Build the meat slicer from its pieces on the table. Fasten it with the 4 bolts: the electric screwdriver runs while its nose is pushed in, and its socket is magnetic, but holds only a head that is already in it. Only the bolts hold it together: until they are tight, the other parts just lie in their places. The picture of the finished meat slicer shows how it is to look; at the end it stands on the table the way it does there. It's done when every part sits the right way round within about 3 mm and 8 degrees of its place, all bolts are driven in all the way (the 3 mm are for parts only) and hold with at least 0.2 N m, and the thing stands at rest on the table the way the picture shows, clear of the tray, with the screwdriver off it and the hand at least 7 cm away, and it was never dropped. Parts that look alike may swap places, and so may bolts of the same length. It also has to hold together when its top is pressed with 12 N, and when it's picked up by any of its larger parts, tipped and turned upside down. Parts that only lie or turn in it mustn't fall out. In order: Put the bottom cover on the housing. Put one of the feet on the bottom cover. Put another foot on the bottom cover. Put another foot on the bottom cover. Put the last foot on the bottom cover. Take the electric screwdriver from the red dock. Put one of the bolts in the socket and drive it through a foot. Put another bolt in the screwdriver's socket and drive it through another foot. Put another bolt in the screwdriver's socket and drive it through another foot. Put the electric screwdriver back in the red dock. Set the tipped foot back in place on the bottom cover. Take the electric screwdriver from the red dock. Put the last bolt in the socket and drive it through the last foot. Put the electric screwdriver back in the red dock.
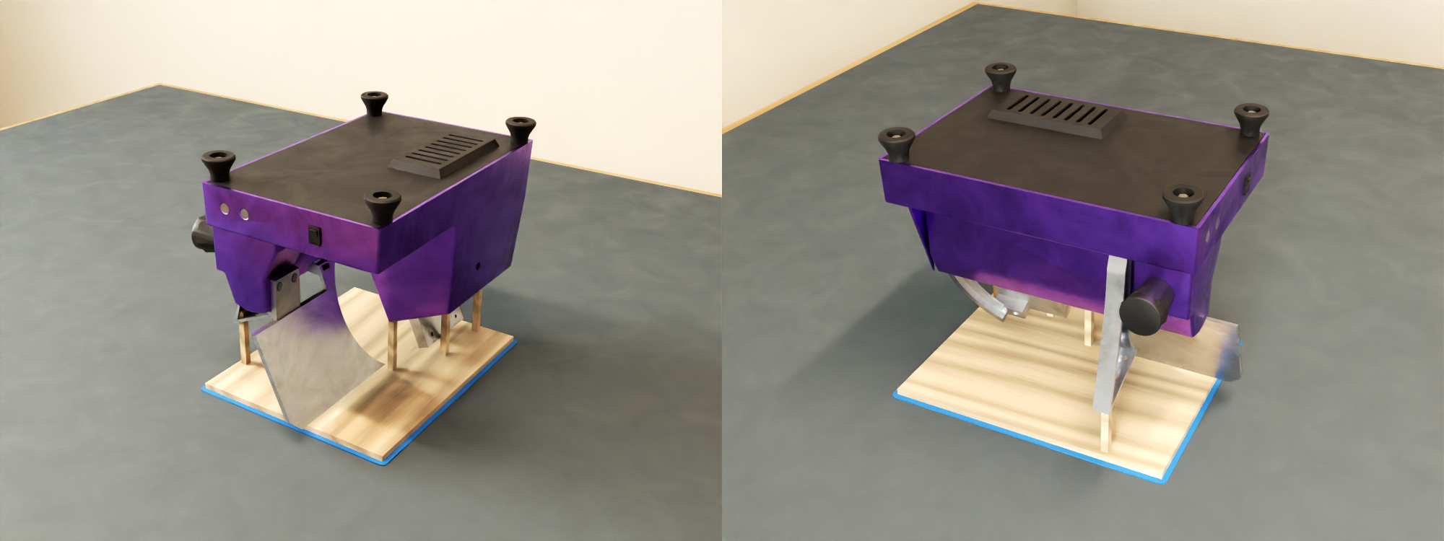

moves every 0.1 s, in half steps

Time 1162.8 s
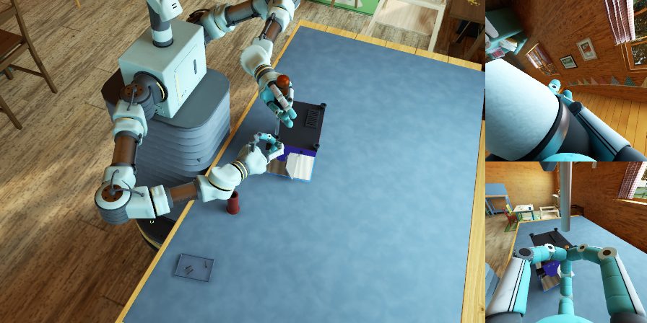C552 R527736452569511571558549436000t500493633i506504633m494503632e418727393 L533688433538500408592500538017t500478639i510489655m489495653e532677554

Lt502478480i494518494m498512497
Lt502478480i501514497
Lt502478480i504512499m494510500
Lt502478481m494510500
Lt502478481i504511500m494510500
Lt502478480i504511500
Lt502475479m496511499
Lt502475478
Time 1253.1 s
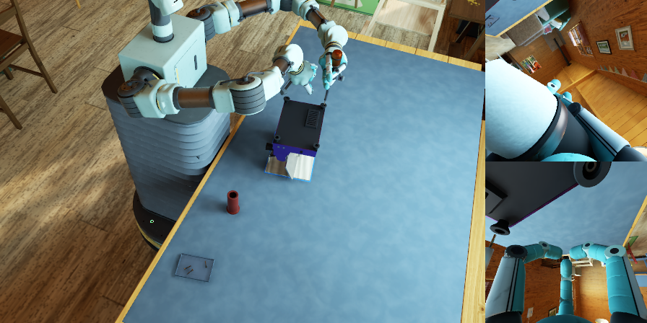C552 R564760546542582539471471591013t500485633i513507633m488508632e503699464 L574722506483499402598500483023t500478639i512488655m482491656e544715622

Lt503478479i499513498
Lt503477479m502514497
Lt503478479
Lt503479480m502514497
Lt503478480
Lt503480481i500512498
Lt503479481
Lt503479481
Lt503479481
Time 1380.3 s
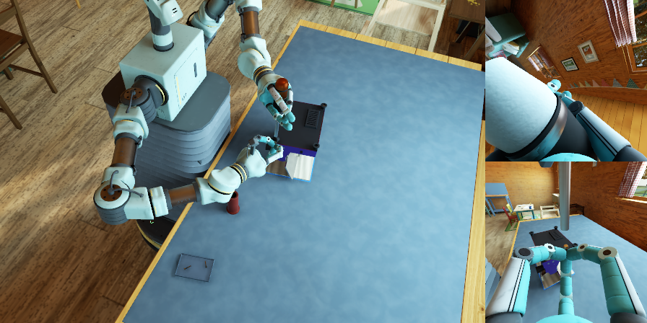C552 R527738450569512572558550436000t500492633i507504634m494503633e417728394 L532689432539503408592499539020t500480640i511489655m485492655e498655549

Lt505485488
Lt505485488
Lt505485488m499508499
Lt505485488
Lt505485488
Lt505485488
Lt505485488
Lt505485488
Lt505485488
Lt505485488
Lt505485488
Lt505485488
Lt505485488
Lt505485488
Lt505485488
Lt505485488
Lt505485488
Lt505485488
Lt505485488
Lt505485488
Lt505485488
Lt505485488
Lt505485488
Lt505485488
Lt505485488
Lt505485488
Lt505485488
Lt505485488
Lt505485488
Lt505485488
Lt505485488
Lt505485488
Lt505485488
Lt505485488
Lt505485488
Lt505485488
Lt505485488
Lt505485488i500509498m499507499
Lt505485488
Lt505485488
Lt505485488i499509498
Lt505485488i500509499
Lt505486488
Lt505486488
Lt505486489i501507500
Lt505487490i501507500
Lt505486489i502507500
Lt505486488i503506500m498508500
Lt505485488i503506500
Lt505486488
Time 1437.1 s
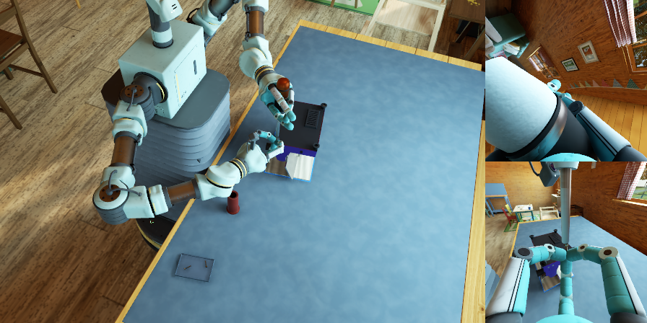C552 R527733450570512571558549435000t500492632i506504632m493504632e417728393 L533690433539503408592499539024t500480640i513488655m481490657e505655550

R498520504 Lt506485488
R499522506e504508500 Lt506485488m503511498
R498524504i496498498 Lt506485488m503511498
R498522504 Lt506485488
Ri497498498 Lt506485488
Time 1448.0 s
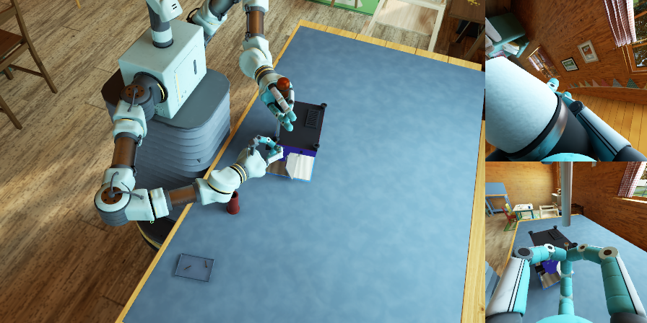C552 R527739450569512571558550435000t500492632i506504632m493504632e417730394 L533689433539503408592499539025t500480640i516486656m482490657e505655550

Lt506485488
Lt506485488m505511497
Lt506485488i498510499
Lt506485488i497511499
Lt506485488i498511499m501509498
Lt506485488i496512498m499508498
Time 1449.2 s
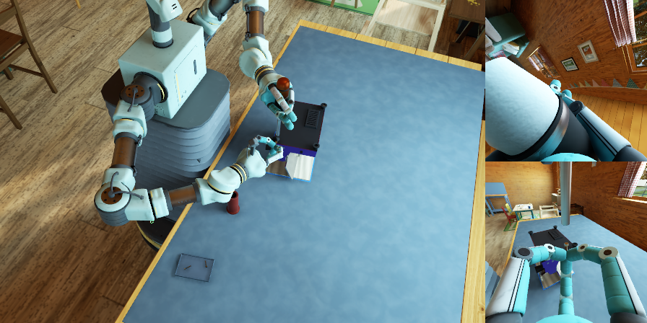C552 R527739450569512571558550435000t500492632i506504632m493504632e417730394 L533689433539503408592499539018t500480640i512487656m488494654e505655550

Lt506485488i499511498m499508499
Lt506485488i499511497m498508499
Lt506485488
Lt506485488i496513496
Lt506485488i501509498m498508500
Lt506485488i501509498
Lt506485488m497508500
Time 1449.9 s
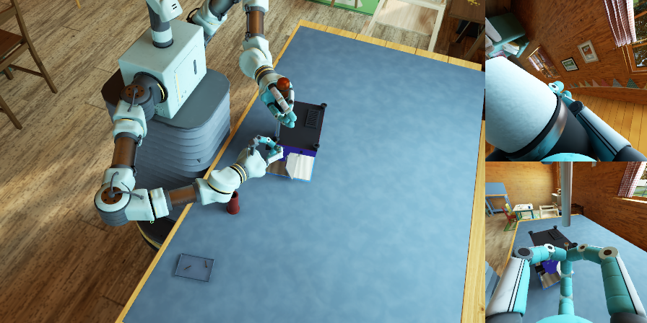C552 R527739450569512571558550435000t500492632i506504632m493504632e417730394 L533689433539503408592499539017t500480640i508492652m483491656e505655550

Lt506485488i502508499m497508500
Lt506485488i503507500m497508499
Lt506485488i503506501m497508499
Lt506485488i503506501m498509499
Lt506485488m500510499
Lt506485488i502507500m501511498
Lt506485488i502506500m501510498
Lt506485488i503506500
Lt506485488i503506500m501510498
Lt506485488i503506500
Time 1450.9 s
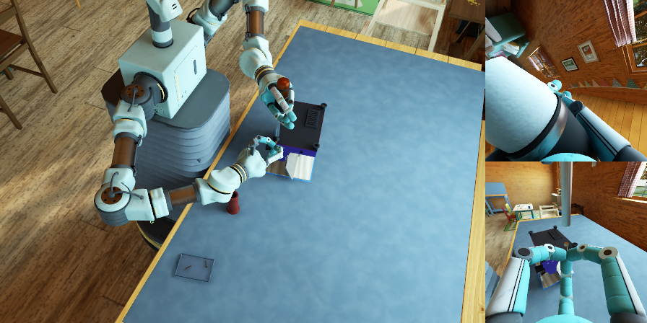C552 R527739450569512571558550435000t500492632i506504632m493504632e417730394 L533689433539503408592499539019t500480640i512488655m485492655e505655550

Lt506485488m500510499
Lt506485488m500510499
Lt506485488
Lt506485488m500510498
Lt506485488
Lt506485488i502507500m500510498
Lt506485488
Lt506485488i502506500m499510499
Lt506485488i502507500
Lt506485488i502507500
Lt506485488
Lt506485488
Lt506485488
Lt506485488
Lt506485488i499509499
Lt506485488
Lt506485488i499509499
Lt506485488i499509499
Lt506485488
Lt506485488
Lt506485488
Lt506485488m501510498
Lt506485488
Lt506485488m501510498
Lt506485488
Lt506485488
Lt506485488
Lt506485488m499509499
Lt506485488
Lt506485488i499509498m499509499
Lt506485488
Lt506485488i498510498
Lt506485488i499509498
Lt506485488i498509498
Lt506485488i499509499
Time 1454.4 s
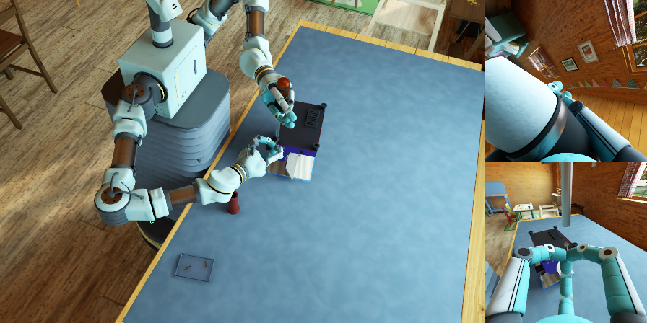C552 R527739450569512571558550435000t500492632i506504632m493504632e417730394 L533689433539503408592499539019t500480640i510489654m484492656e505655550

Lt506485488m501510498
Lt506485488
Lt506485488i502507500
Lt506485488i503507500
Lt506485488i503507500
Lt506485488i503507500
Lt506485488i503507500m499509499
Lt506485488
R500494504 Lt506485488m499509499
R501490506 Lt506485488
R501484506 Lt506485488
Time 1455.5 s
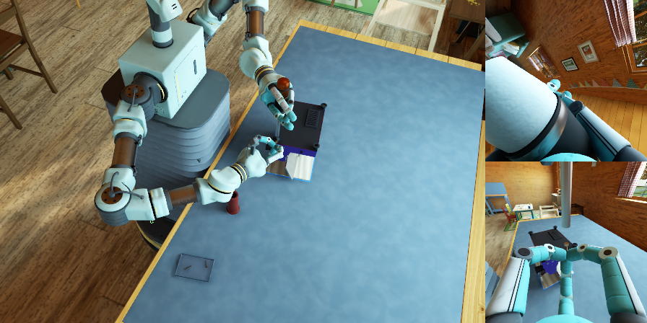C552 R527738450569512571558550435000t500492632i506504632m493504632e417730394 L533689433539503408592499539022t500480640i513487656m484492656e505655550

R501482508 Lt506485488
R501484508 Lt506485488
R501488508 Lt506485488
Lt506485488i501508499m501510498
Lt506485488
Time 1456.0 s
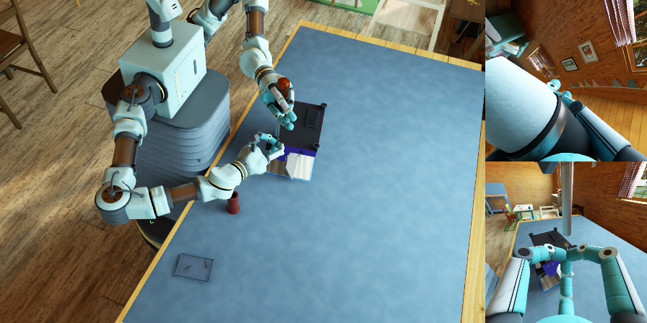C552 R528736451569512571558550435000t500492632i506504632m493504632e418728393 L533689433539503408592499539020t500480640i512488655m486493655e505655550

Lt506485488
Lt506485488i501508500
Lt506485488i501508500
Lt506485488
Lt506485488i500509499m499509499
Lt506485488i499510499
Lt506485488i500509499m499509499
Lt506485488i499510499
Lt506485488i498510498
Lt506485488
Lt506485488i498510498
Lt506485488
Lt506485488
Lt506485488
Lt506485488m501510498
Lt506485488i502508500
Lt506485488
Lt506485488
Lt506485488
Lt506485488i500509499
Lt506485488m499509499
Lt506485488m498508499
Lt506485488i500509499
Lt506485488
Lt506485488i500509499
Lt506485488m499509499
Lt506485488i500509499
Lt506485488
Lt506485488m499509499
Lt506485488
Lt506485488
Lt506485488
Lt506485488
Lt506485488i500509498m501510499
Lt506485488
Lt506485488
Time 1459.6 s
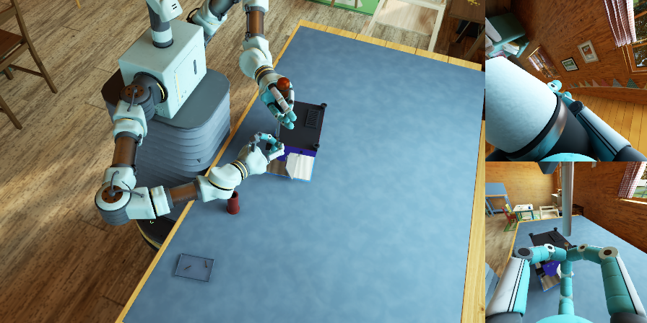C552 R528736451569512571558550435000t500492632i506504632m493504632e418728393 L533689433539503408592499539021t500480640i511489654m482490656e505655550

Lt506485488i502508500
Lt506485488m504511497
Lt506485488
Lt506485488
Lt506485488m500509498
Lt506485488
Lt506485488m499509499
Lt506485488i501508500m500509499
Lt506485488m500509499
Lt506485488i501509499m499508499
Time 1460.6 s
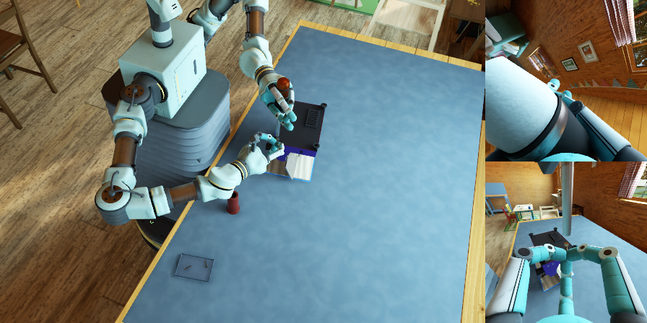C552 R528736451569512571558550435000t500492632i506504632m493504632e418728393 L533689433539503408592499539022t500480640i515486656m486493655e505655550

Lt506485488i501509499
Lt506485488m499508499
Lt506485488i499510499
Lt506485488m499509499
R498494502 Lt506485488i498510498m499509499
R498488502 Lt506485488m499509499
R498480500 Lt506485488
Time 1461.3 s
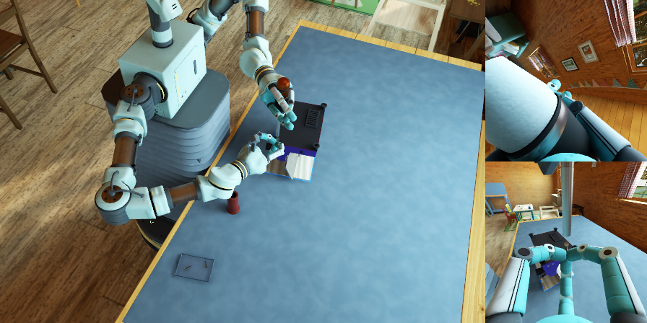C552 R528736451569512571558550435000t500492632i506504632m493504632e418728393 L533689433539503408592499539021t500480640i512488655m484491656e505655550

R498478500 Lt506485488
R498478502 Lt506485488i500509499m501510498
R498480504 Lt506485488
R498484504 Lt506485488
R498488504 Lt506485488i501508499
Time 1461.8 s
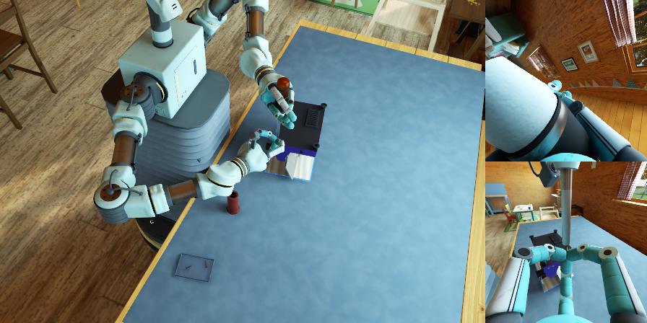C552 R527732451569512571558549435000t500492632i506504632m493504632e418727393 L533689433539503408592499539019t500480640i511489655m485492655e505655550

Rt500504496 Lt506485488
Lt506485488
Lt506485488i501508499
Lt506485488
Lt506485488
Lt506485488i502508500
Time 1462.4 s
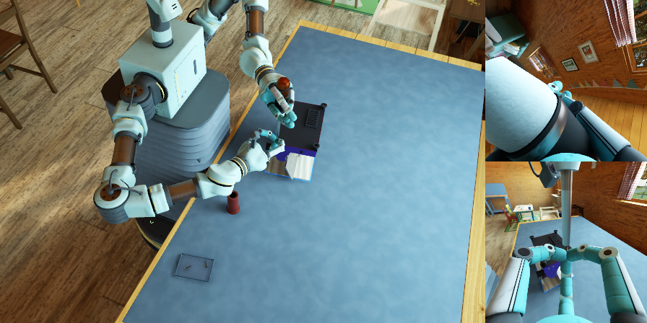C552 R527732451569512571558550435000t500493632i506505632m493504632e418727393 L533689433539503408592499539018t500480640i510489654m485492655e505654550

Lt506485488
Lt506485488i502508500
Lt506485488i504507500m498508499
Lt506485488i504507501
Ri498498499 Lt506485488
Lt506485488
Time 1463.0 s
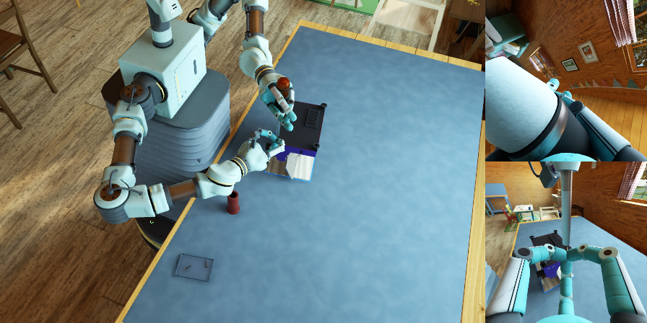C552 R527732451569512571558550435000t500493632i506504632m493504632e418727393 L533689433539503408592499539023t500480640i516486656m485492655e505654550

Lt506485488m499509499
Lt506485488
Lt506485488
Lt506485488i498511498
Lt506485488m500509499
Lt506485488
Lt506485488i500509499
Lt506485488
Lt506485488
Lt506485488
Lt506485488
R498494502 Lt506485488
Lt506485488m502510498
R498494498 Lt506485488
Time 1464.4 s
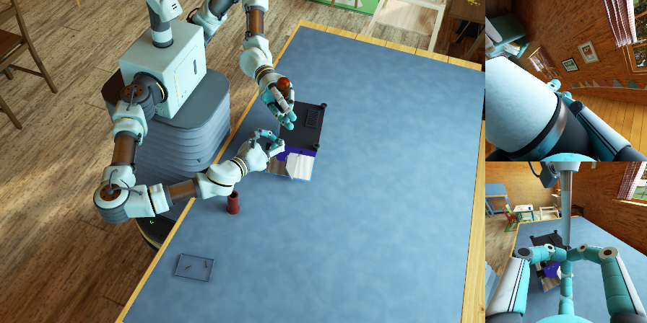C552 R527732451569512571558550435000t500493632i506504632m493504632e418727393 L533689433539503408592498539021t500480640i513488655m484492656e505654550

R494494501 Lt506485488m502510498
R492494505 Lt506485488i500509499
R491494511 Lt506485488
R493494513 Lt506485488
R497494512 L496498502500506498500t506485488
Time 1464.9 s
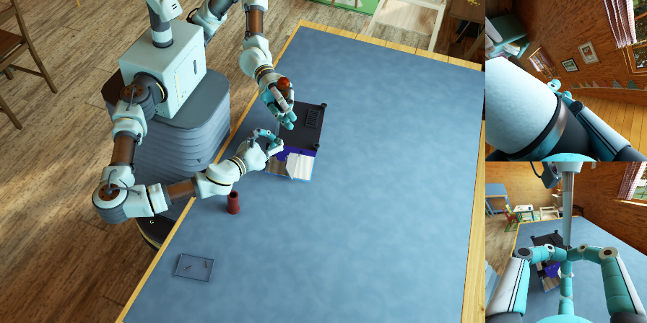C552 R526731451570512571558550435000t500493632i506505633m493504632e417727393 L533689433539504408592499539020t500480640i513488655m485492655e505654550

R503496510 L494498501498512498500t506485488
R507496505500498500500t500503498i496497497m505497497 L492498501498516498500t506485488
R510496501 L490498501498518500500t506485488
R506496497t500504498i495496496m506496496 L488496501498518500500t506485488
R501496494t500505497i495496495m507496495 L488496503500518500500t506485488
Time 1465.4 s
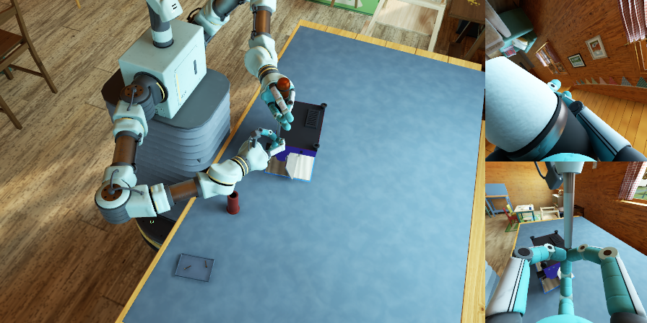C552 R528731452569512571558550436000t500492632i506505633m493504632e418727393 L532689432530503405596498530020t500480640i513488655m485492655e511657553

R495496494i494495495m508496495 L486498503500518500500t506485488e537526513
R492496497t500506496i493495494m508496495 L488494503500520500500t506485488
R494500503i492494493m508495494e498498500 L484496501500528500500t506485488
R497502506t500507495i491494492m509495494 L480496504500538500500t506485488
Rt500508494i490494491m509495493 L474496506500546500500t506485488
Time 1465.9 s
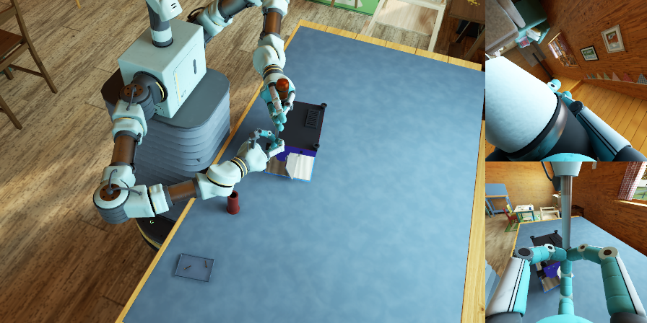C552 R527732451569512571558550436000t500493633i507504633m494503632e418726393 L527690431510502401600499510020t500480640i513488655m485492655e522664557

R501504506i489493491m510494492 L473496508500552500500t506485488
R500498504t500509494m511494492 L475494508502552500500t506485488
R498494504t500509493i488492489m511494491 L477494512502550498500t506485488
Rt500510493i487492489m512493490 L487494511500536498500t506485488
Rt500510492i487491488 L495494510500522498500t506485488
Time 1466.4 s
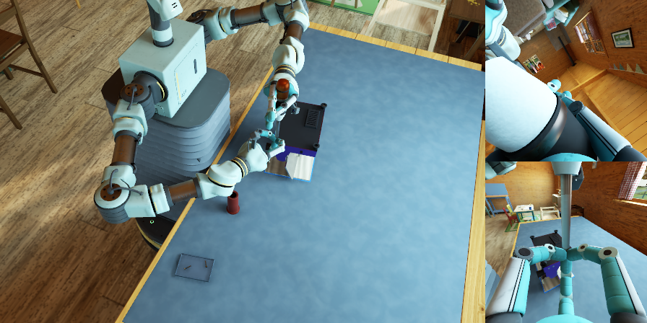C552 R528732451569512571558550436000t500493633i506505633m494503632e418726393 L522690432478503402598499478020t500480640i513488655m485492655e541688560

Rt500511492i486491488m513492489 L497492508t506485488m500509499
Ri486491487 Lt506485488
Lt506485488
R498496502 Lt506485488
Lt506485488
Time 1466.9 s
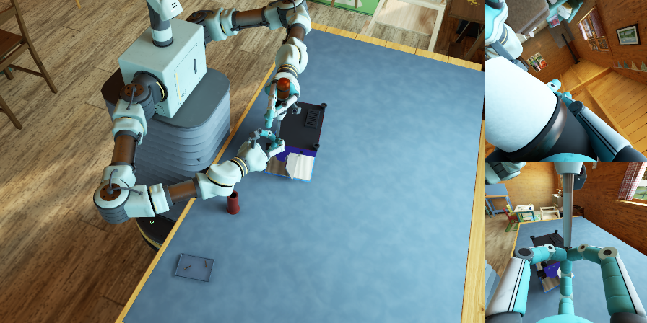C552 R527732451569512571558550436000t500493633i506505633m494503632e418726393 L522690432475502403597499475022t500480640i513488655m483491656e543693560

Lt506485488
Lt506485488m502510497
Lt506485488
Lt506485488i500508499
Lt506485488m501509498
Lt506485488m501510498
Lt506486488i501508500
Lt506485488
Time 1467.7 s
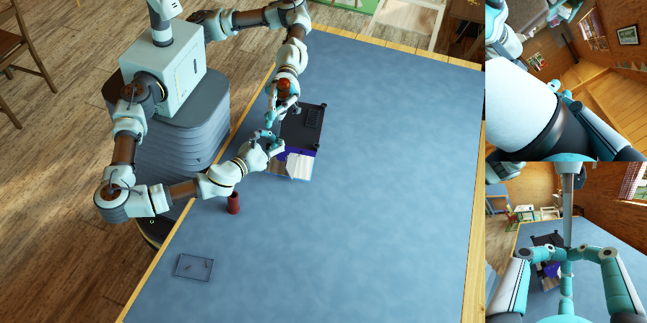C552 R527732451569512571558550436000t500493633i506505633m494503632e418726393 L522690432475502403597499475020t500479639i514487656m488494654e543693560

Lt506486489
Lt506487490i501508499m499508499
Lt506486488i499509499
Lt506485488m498508500
Lt506485488i499509499m498508500
Lt506487490m497507500
Lt506486489m497507500
Lt506485488i498509499
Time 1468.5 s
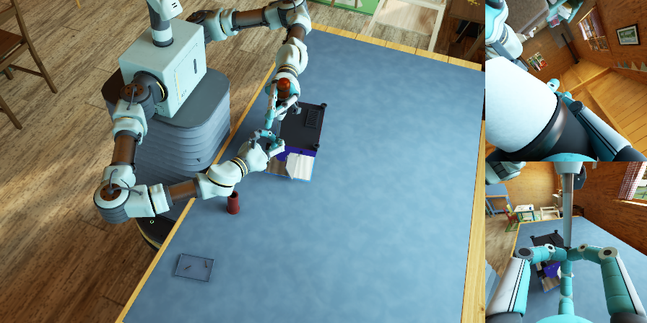C552 R527732451569512571558550436000t500493633i506505633m494503632e418726393 L522690432475502403597499475024t500480640i515486656m482490657e543693560

Lt506485488i498509498
R502498502 Lt506485488i498509498m503510498
Lt506485488i498509498
R502498500 Lt506485488i498510498
R498498500 Lt506485488i498510498
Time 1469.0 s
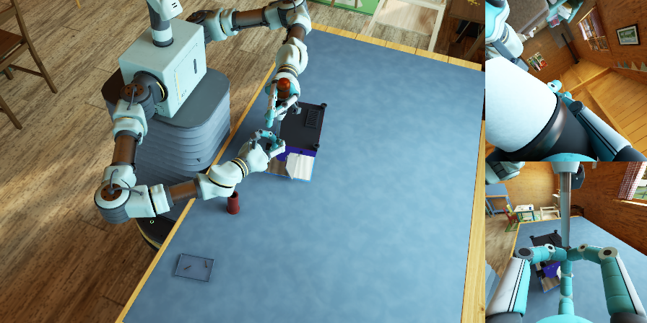C552 R528732450569512571558550436000t500493633i506505633m494503632e418726393 L522690432475502403597499475020t500480640i511489654m483491656e543693560

R494496503 Lt506485488i498509498
R490498505 Lt506485488i500508499
R491496509 Lt506485488
R495498510 L496496504502502500500t506485488i502507500
R501496510 L493496507502508500500t506485488i502507500
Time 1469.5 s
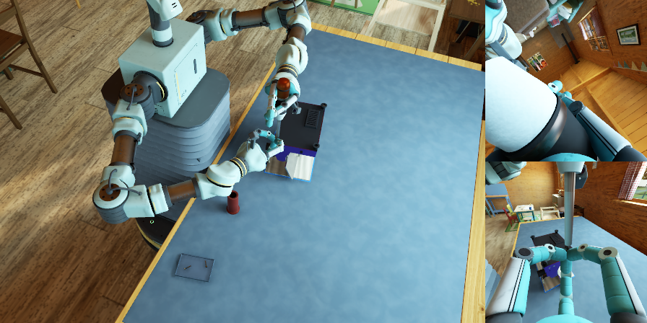C552 R527732451569512571558550436000t500493633i506505633m494503632e417727393 L522689432475502403597499475020t500480640i510489654m483491656e543693560

R505498508 L491496507502514500500t506485488i502507500m501509498
R508498503 L489496507500518498500t506485488i500508499
R508496499 L489496507500518498500t506485488i501508500m501509498
R504496496 L489496509500520500500t506485488
R498496496 L489494509502520500500t506485488i501507500m500508499
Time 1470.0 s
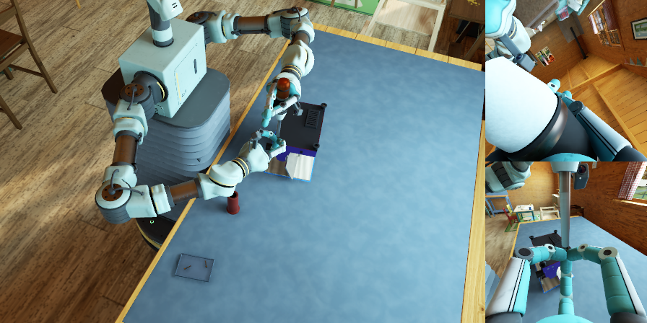C552 R528732451569512571558550436000t500493633i506505633m494503632e419727393 L520690433465502407593499464020t500480640i513487656m486493655e545702558

R494496499 L489496509502520500500t506485488i501508499m500508499
R492496503 L489496509500518498500t506485488i501508499
R495496507 Lt506485488m500508499
R499496508 Lt506485488i499509499
R499494506 L497496506502502500500t506485488
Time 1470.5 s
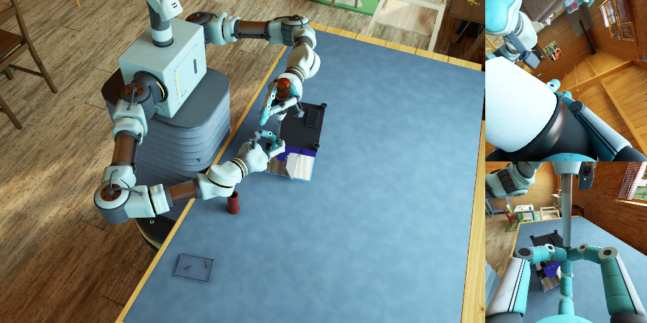C552 R528732451569512571558550436000t500493633i506505633m494503632e418727393 L518690434455502411589498455021t500480640i514487656m485492656e546708555

L496494504502502500500t506485488i498509499
R498494504 Lt506485488
Lt506485488
L498496504t506485488i500509499
Lt506485488
Lt506485488
Lt506485488i499509498
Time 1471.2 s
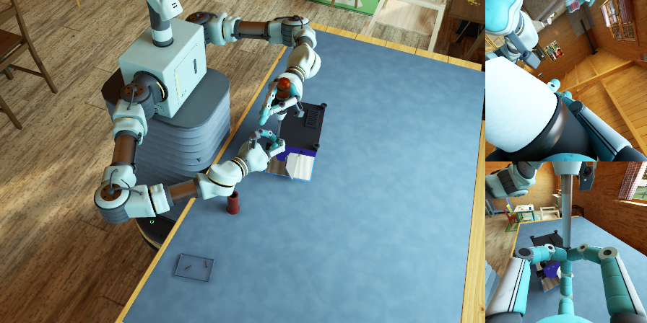C552 R528731451569512571558550436000t500493633i506505633m494503632e418726393 L518689434454502411589499454021t500480640i513488655m484492656e546708555

Lt506485488
Lt506485488i499509498
Lt506485488i499509499
Lt506485488i501508500
Lt506485488m501508498
Lt506485488i501508499
Lt506485488
Lt506485488i501508499m501508498
Lt506485488i501508499
Lt506485488m501508499
Lt506485488
Lt506486488i501508499m500508499
Rt500509494i489492490m511494492 Lt506485488m498507500
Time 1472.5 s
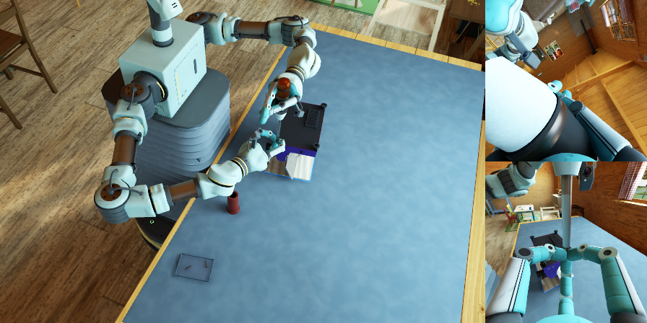C552 R528731451569512571558550436000t500493633i506505633m494503632e418726393 L518689434454502411589499454017t500479639i510489654m487493655e546708555

Rt500507495i491493492m509495493 Lt506486489i501508500m497507500
R498500502i492494493m508496494 Lt506487490m497507500
R498502502t500505496i493494494m507496495 Lt506486488i502507500
R498506502i494495495m506497496 Lt506485488i503507500m499508499
R498510502t500505497i494496495 Lt506486488m499508499
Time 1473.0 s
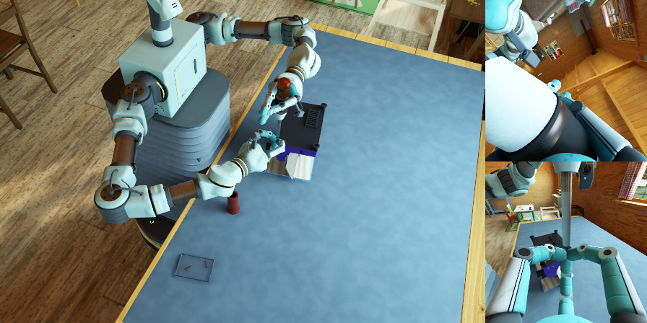C552 R528732451569512572558550436000t500493633i507504633m494503632e418727393 L518689434454502411589499454023t500479639i512488655m483490656e546708555

R498514502t500504497m505497497 Lt506487490i502507500m500509499
R498520502i495496496 Lt506486489m501509498
R498522502 Lt506487490m501509498
R498522502m504498497 Lt506485488i500508499
R498516504i495497496 Lt506485488m501510498
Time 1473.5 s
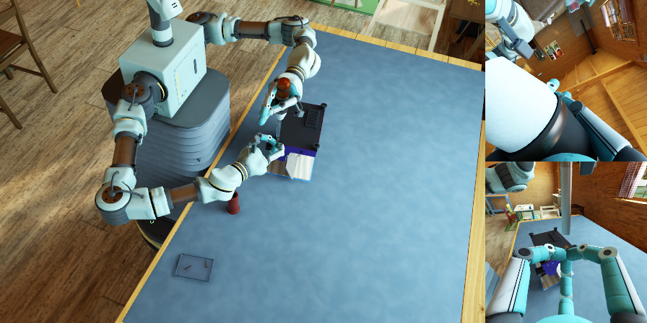C552 R528736450569512571558550436000t500492633i507504633m494503632e418729394 L518689434454502411589499454022t500480640i515486656m484491655e546708555

Lt506485488i500509499m501510498
R498502504 Lt506485488i499509499m502510498
Lt506485488
Rt500504498 Lt506485488
Lt506485488
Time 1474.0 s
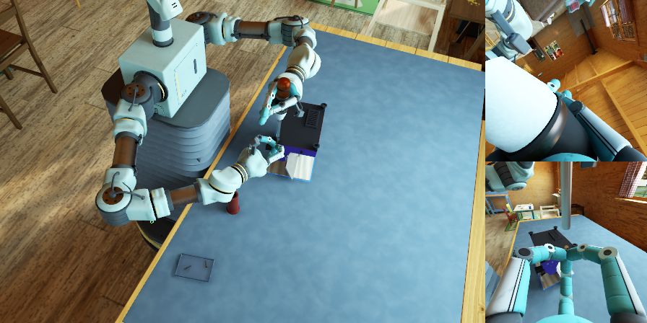C552 R528738450569512571558550436000t500493633i507504633m494503632e418730394 L518689434454502411589499454020t500480640i514487656m487493654e546708555

Lt506485488i499509499
Lt506485488m499509499
Lt506485488
Lt506485488m499508499
Lt506485488m498508500
Lt506485488
Lt506485488m499509499
Lt506485488m499509499
Lt506485488m502510498
Lt506485488m503511498
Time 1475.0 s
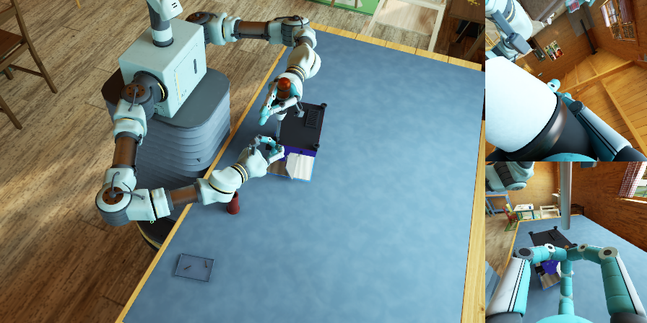C552 R528738450569512571558550436000t500493633i507505633m494504632e418730394 L518689434454502411589499454024t500480640i514487656m481490657e546708555

Lt506485488
Lt506485488
Lt506485488i499509498
Lt506485488m503511497
Lt506485488i499509498m503511497
Lt506485488i499509498m503511497
Lt506485488i498509498m502511497
Lt506485488m504512496
Lt506485488m502511497
Lt506485488i501508500m503511496
